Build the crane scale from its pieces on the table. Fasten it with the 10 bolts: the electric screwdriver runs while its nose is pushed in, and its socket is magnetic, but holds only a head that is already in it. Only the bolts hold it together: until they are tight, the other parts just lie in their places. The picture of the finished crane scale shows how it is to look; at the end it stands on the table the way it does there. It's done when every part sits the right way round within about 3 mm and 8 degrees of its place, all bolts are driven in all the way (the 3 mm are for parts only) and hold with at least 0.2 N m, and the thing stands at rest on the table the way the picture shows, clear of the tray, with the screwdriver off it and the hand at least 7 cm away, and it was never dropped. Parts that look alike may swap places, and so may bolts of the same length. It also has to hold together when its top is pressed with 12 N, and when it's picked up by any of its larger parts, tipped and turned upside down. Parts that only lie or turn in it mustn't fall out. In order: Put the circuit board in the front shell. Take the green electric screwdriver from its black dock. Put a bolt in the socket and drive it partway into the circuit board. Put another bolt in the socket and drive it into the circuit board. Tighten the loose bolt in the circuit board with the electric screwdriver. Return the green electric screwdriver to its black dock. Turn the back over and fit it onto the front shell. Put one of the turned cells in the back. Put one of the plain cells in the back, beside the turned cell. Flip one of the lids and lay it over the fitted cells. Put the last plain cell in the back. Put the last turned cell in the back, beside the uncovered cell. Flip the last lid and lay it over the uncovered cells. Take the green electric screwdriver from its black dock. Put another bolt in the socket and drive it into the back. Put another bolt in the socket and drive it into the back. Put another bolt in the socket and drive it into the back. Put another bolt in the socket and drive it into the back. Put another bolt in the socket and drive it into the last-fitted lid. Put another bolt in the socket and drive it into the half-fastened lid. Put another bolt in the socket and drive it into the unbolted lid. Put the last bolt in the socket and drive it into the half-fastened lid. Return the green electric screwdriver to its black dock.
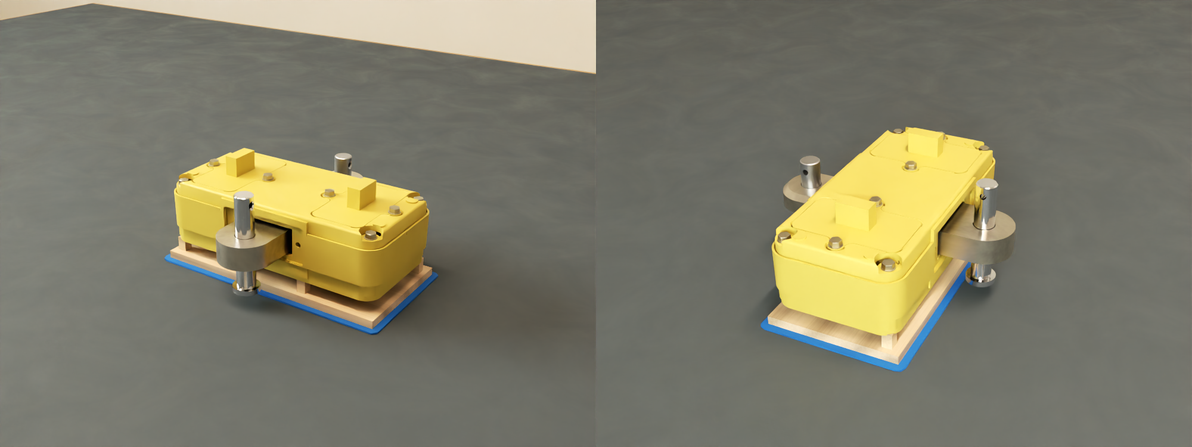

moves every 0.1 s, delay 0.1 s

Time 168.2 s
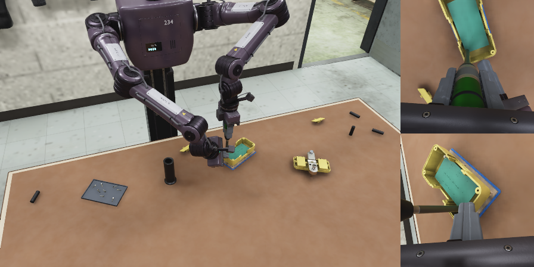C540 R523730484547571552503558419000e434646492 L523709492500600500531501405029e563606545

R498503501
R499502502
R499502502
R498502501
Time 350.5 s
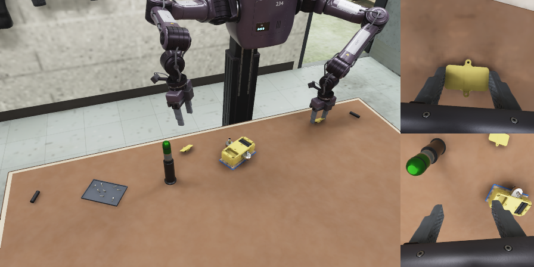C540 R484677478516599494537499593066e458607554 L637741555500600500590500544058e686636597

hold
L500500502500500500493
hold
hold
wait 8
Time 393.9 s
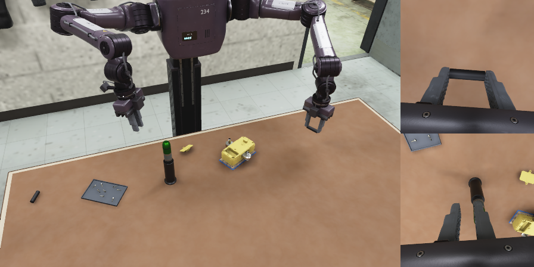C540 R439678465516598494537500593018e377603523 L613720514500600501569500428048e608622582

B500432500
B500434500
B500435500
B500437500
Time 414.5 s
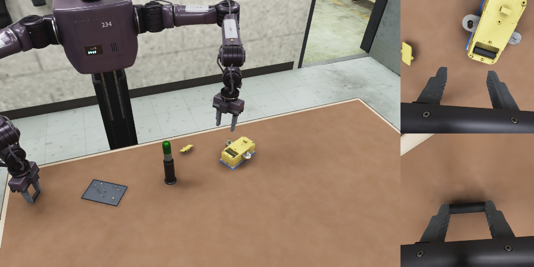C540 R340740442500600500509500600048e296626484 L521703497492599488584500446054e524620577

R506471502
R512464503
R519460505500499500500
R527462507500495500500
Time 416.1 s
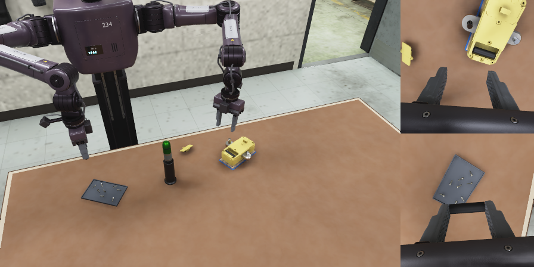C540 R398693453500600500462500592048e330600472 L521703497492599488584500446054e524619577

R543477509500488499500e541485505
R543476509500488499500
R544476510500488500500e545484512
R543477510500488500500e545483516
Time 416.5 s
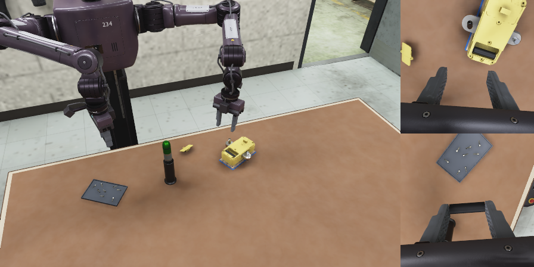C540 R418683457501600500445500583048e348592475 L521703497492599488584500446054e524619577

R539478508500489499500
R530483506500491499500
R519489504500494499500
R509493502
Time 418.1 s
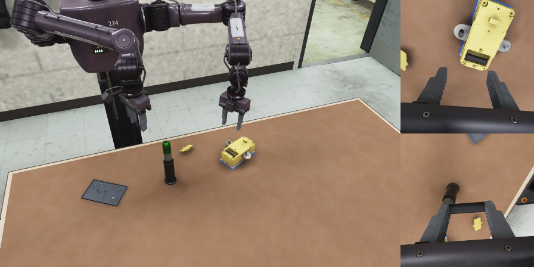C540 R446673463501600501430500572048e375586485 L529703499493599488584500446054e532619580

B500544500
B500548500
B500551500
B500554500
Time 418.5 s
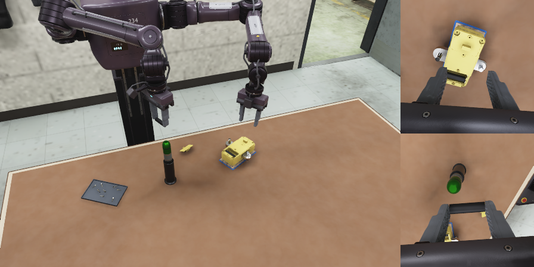C540 R465673469501600501430500572048e394586491 L547703505492599488584500446054e550619585

B500556500
B500557500
B500556500
B500555500
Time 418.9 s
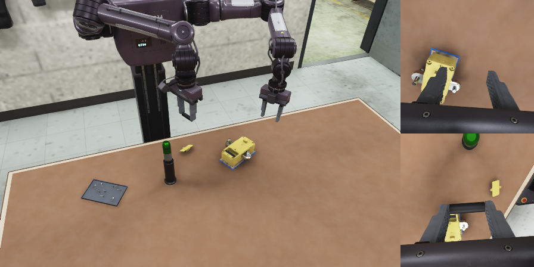C540 R488673477501600501430500572048e417586498 L571703513492599488584500446054e573619593

B500553500
B500550500
B500545500
B500540500
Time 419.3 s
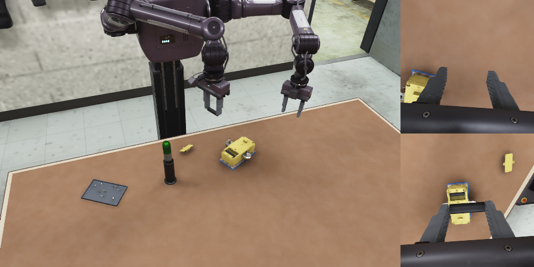C540 R511673484501600501430500572048e439586505 L593703520492599488584500446054e596619600

B500535500
B500530500
B500523500
B500516500
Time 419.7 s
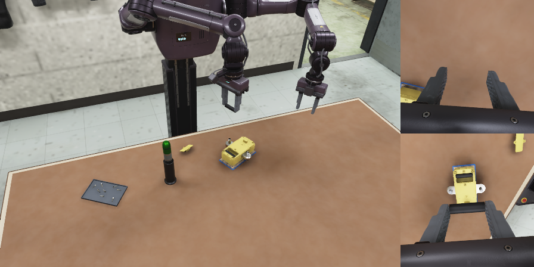C540 R526673489501600501430500572048e454586510 L608703525492599488584500446054e611619605

B500508500
hold
hold
hold
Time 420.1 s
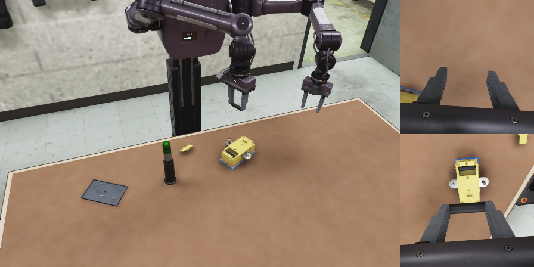C540 R530673491501600501430500572048e458586512 L613703526492599488584500446054e615619606

hold
hold
hold
hold
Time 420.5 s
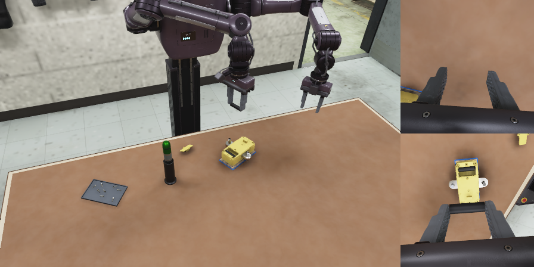C540 R530673490501600501430500572048e458586512 L612703526492599488584500446054e615619606

hold
hold
hold
hold
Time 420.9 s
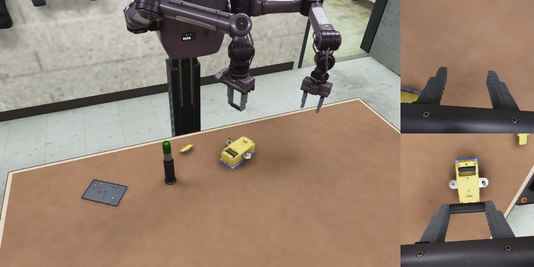C540 R530673490501600501430500572048e458586512 L612703526492599488584500446054e615619606

hold
R498501501
R498507501
R498516500
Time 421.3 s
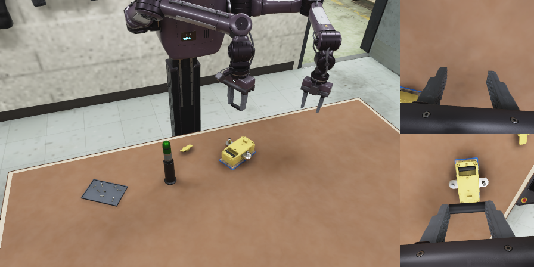C540 R530673490501600501430500572048e458586512 L612703526492599488584500446054e615619606

R497529500
R497539500
R496545501
R497548502
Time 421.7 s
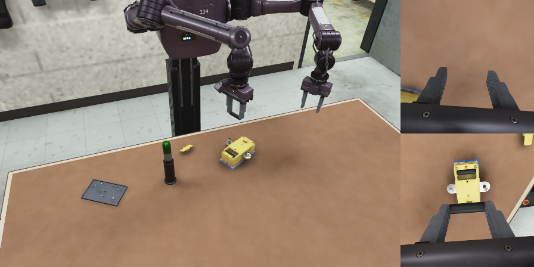C540 R529685490500600501430500572048e459593509 L612703526492599488584500446054e615619606

R497551502e509527494
R498550501499499499500
R499545500
R499538501
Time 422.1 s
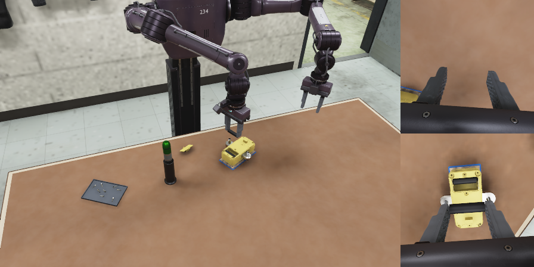C540 R529707490501600501430500571048e462604506 L612703526492599488584500446054e615619606

R499526500
R499514500
R499505500
hold
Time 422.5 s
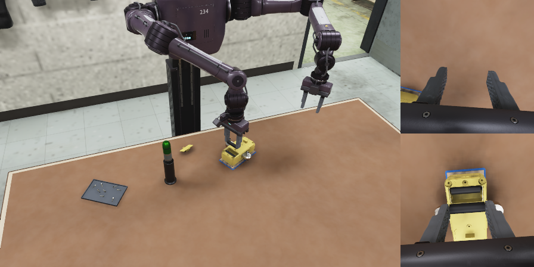C540 R529720490501600500430501571048e464612505 L612703526492599488584500446054e615619606

hold
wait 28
R499500501
R500506501
R500511501500500501500
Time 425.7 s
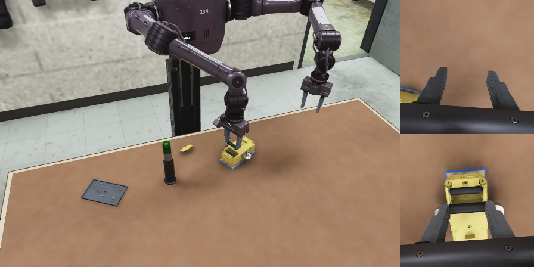C540 R529720490501600500430501571048e464613505 L612703526492599488584500446054e615619606

R500514502
R500513502
R499511501
R498508501
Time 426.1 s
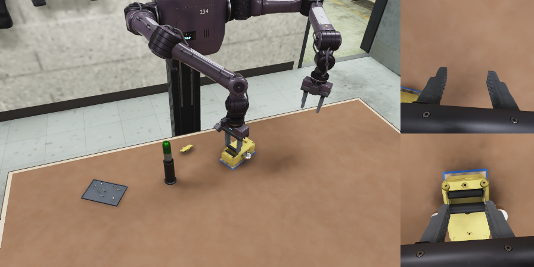C540 R529726491500600501430500571048e467617506 L612703526492599488584500446054e615619606

R498507501
R499505501
hold
R499500501
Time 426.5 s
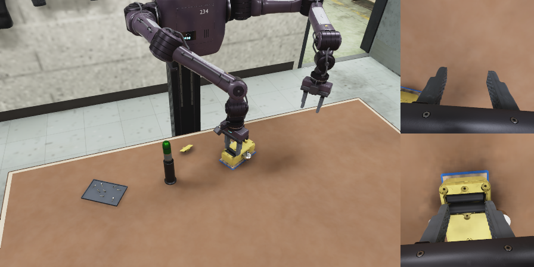C540 R529729491500600500430500571048e467619506 L612703526492599488584500446054e615619606

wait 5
R499500501500500500515
R499500501500500500506
hold
hold
hold
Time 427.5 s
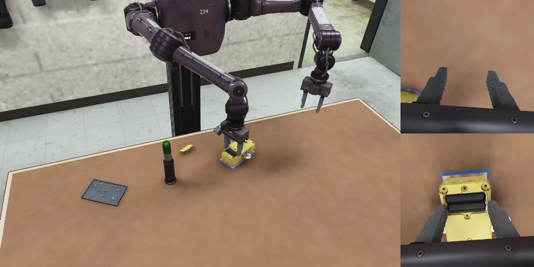C540 R529730491500600500430500571063e467619506 L612703526492599488584500446054e615619606

hold
hold
hold
hold
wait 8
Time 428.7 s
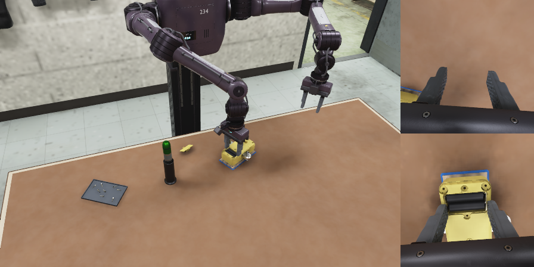C540 R530730491500600500430500571054e467619506 L612703526492599488584500446054e615619606

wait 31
R498496500
R498490500
R491485503500502500500
R478482507500504500503e480483492
R469485510500513499500
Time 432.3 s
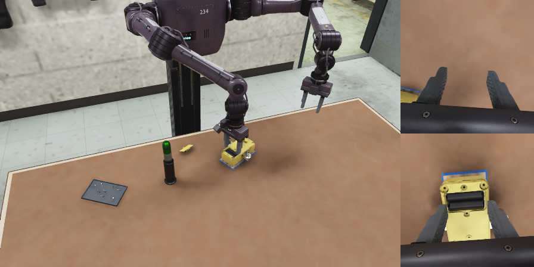C540 R528726491500600500431500572054e465617505 L612703526492599488584500446054e615619606

R465492510500526499506
R464498511501533500500
R465499511501535501500e468505493
R465499512500536500500
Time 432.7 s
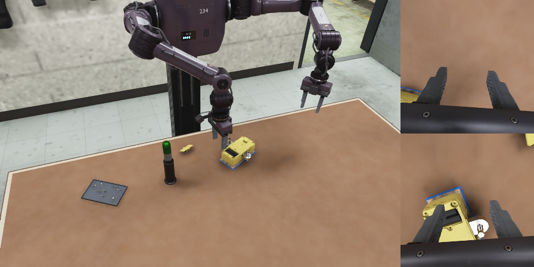C540 R514722495501600500458500591060e449614500 L612703526492599488584500446054e615619606

R465499512500536500504
R465498511500535500500e468505497
R464499512500535500500 Le500497496
R466500511500535500500e469505501
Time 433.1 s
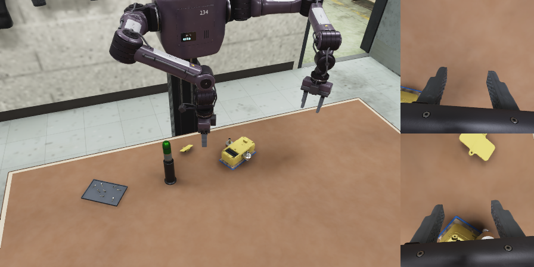C540 R499722500501600499512500599064e433616498 L612703526492599488584500446054e615619606

R468501511501532500504
R474498509500527500500
R478500508500522500500
R484500506500516500500
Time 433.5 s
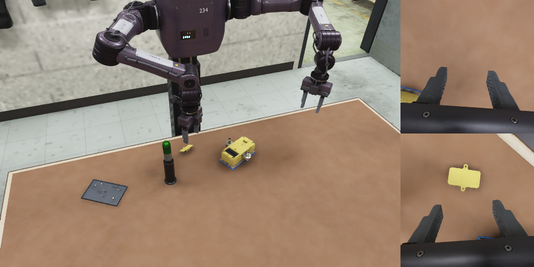C540 R485722504501600499556500583068e420618499 L612703526492599488584500446054e615618606

R489500504500510500500
R494499502500505500500
hold
R499500501
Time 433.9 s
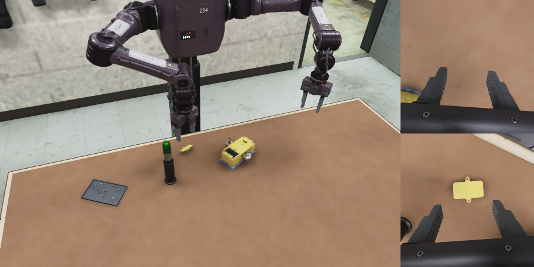C540 R481722506501600499570500571068e414620500 L612703526492599488584500446054e615618606

hold
hold
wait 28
R499503501
R499508501
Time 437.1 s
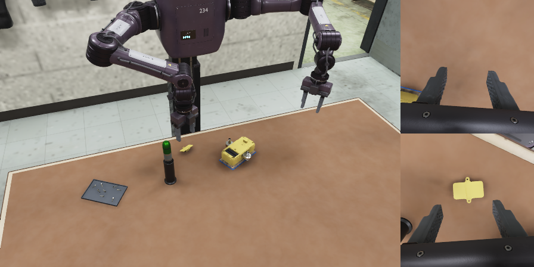C540 R481722506501600499570500571068e415620500 L612703526492599488584500446054e615618606

R499516501501500500500
R500524502
R500526502
R499524502500501500503
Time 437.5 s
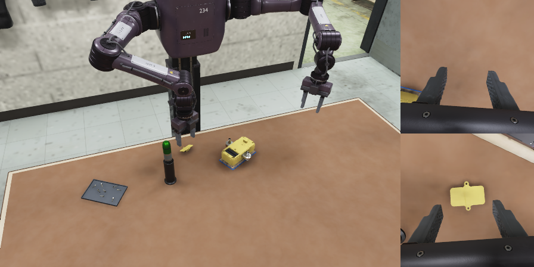C540 R481730506500600500570500571068e416624500 L612703526492599488584500446054e615618606

R498521502
R498516501500500500500
R499512501e506504499
R499510501500500500503
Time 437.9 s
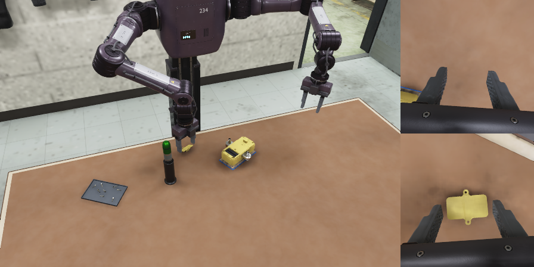C540 R481739506500600500571500571068e418629500 L612703526492599488584500446054e615618606

R499506500500500500496
hold
hold
R498499501500500500506
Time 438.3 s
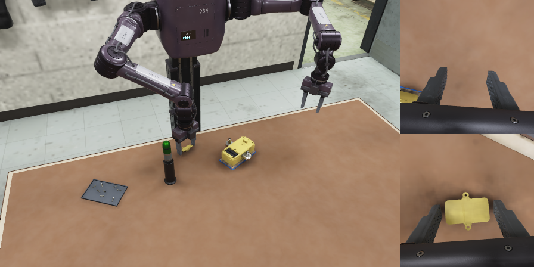C540 R481741506500600500570500571071e420630499 L612703526492599488584500446054e615619606

hold
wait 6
R499499500500500500493
hold
hold
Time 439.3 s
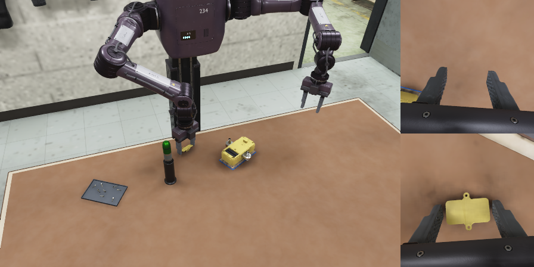C540 R481741506499600501570500571067e420630499 L612703526492599488584500446054e615619606

R499500501
hold
R499500501500500499493
hold
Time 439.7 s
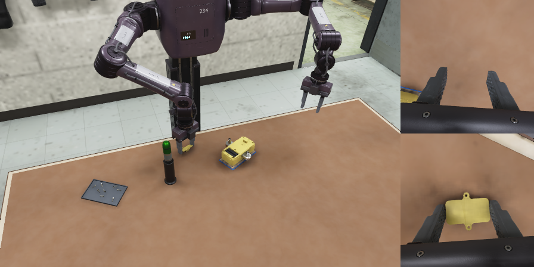C540 R481741506500600501570500571057e420630499 L612703526492599488584500446054e615619606

R499499501500500500493
hold
R499499500500500500493
R499500500
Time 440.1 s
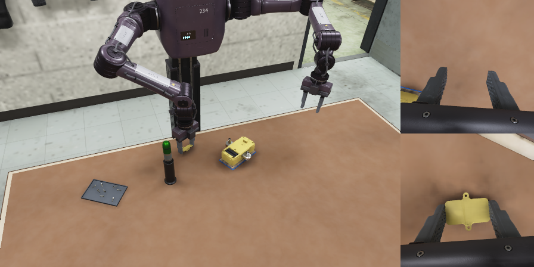C540 R481741507500600501570500571057e419630499 L612703526492599488584500446054e615619606

hold
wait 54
R499497501 L496499501500499501497
R499491501 L490499500500498504500
R499484500 L480498499499495510487
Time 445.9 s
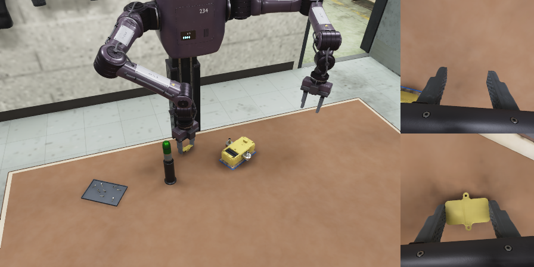C540 R481741506500600501570500571057e419630499 L612703526492599488585501447054e615619606

R499477500 L468497498498492516500
R499470501 L457496498498489522485
R499463501500499499500e492479501 L447494496498487528500
R503462502500495495500 L441492494498486531495
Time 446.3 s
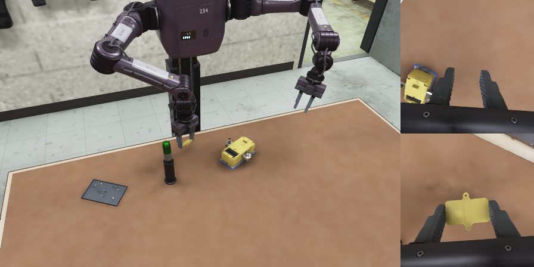C540 R481731506500600501570500571057e416625500 L599703525471594484588520457029e615620609

R511468503501488489500 L439492494500486533500
R517474505503482483500 L438492496502487534500
R522478505503479479500 L438491496503489534500
R524480506501477476500 L439490497505491534500
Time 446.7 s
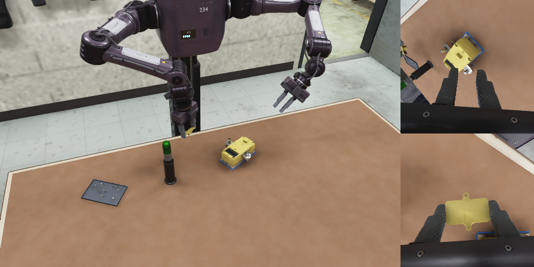C540 R485717508515599504557488582057e407619502 L573700522435571475576560475024e615623613

R524480506499477475500 L440490498506492534500
R523479506497478474500 L442490498507494534500
R523479506496479474500e479505513 L443490498508496535500e498523481
R523479506494480473500 L447491497508497532500
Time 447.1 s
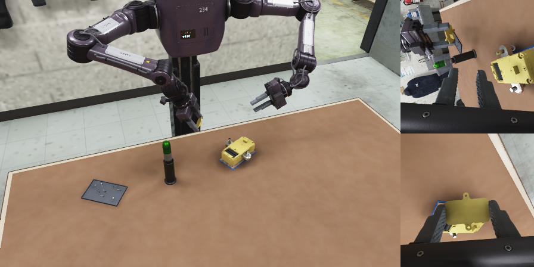C540 R496708510547587514518475595057e394621509 L547696521411534471539592490024e615629611

R522478505492481472500 L454493497506498525500
R520478506491483473500 L464495497504498517500
R519481506492486476500 L475498497
R516485505493489481500 L486500497
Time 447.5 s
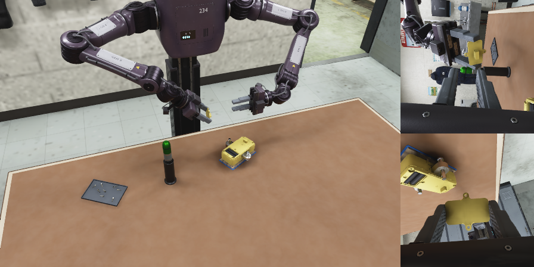C540 R506699512573565523481486597057e387624513 L528693519405502470502600500024e612640603

R510489503495493487500 L494500499
R505494501497496492500
hold
R500499502
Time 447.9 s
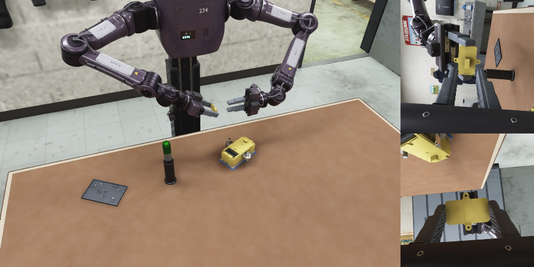C540 R511694513582550528468499595057e387627514 L524693518405501469501600500024e612642601

hold
hold
hold
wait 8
L498499500500500501503
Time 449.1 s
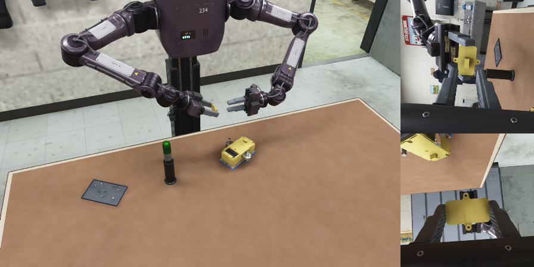C540 R511694513582550528468499595057e387627514 L524693518405501469501600500024e612642601

L492499498
L486499496500500500496
L481499494
L479499494500500500495
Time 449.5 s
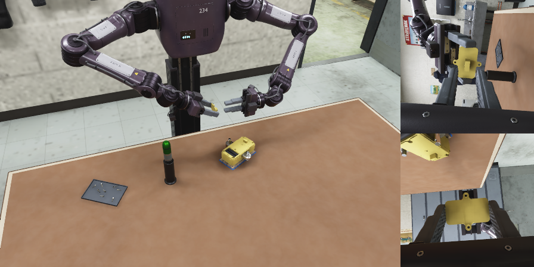C540 R511694513582550528468499595057e387627514 L520693517405500469500600500025e611643600

L481499495500500500505
L484499496e497504488
Re502497498 L488499498
L492499499
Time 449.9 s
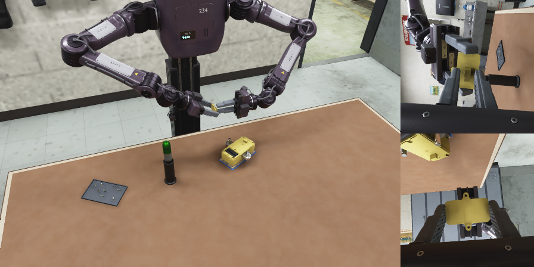C540 R511694513582550528468499595057e387627514 L512693514405500469500600500019e610646595

L496499500
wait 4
L499500501500500500481
hold
hold
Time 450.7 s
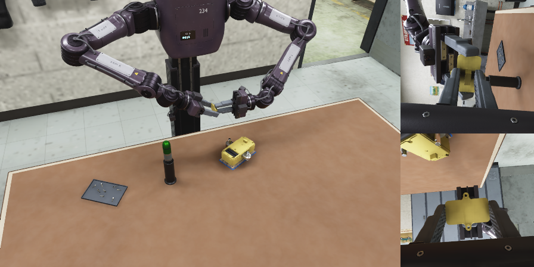C540 R511694513582550528468499595057e387626514 L511693514405500469500600500019e609646594

L500499501
hold
hold
hold
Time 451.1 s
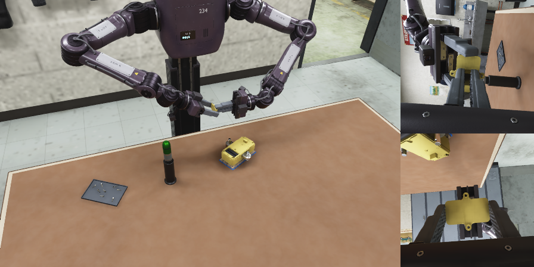C540 R511694513582550528468499595057e387626514 L511693514405500469500600501007e609647594

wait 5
R500500501500500500514
R500500501500500500511
hold
hold
hold
hold
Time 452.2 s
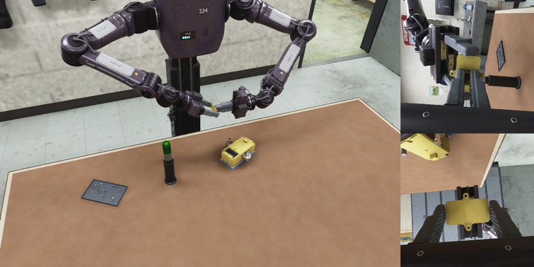C540 R511694513582550528468499595066e387626514 L511692514405500469500600500007e609646593

hold
hold
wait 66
R498499500
R492495499
